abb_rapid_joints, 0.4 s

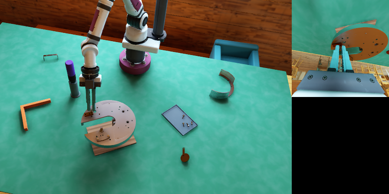R joints 20 24 117 36 24 -76, 437 -97 138, 45 9 -89, -21 98 -1, 8. Camera 1067 175 1042, -63 -6 -77, -18 98 7
MoveAbsJ [19.8,24.0,116.8,35.7,24.1,-75.6], vmax, fine, tool0;
g_MoveTo 8.2;

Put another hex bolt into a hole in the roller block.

MoveAbsJ [19.9,24.7,116.9,37.6,23.4,-77.2], vmax, fine, tool0;
g_MoveTo 0.0;
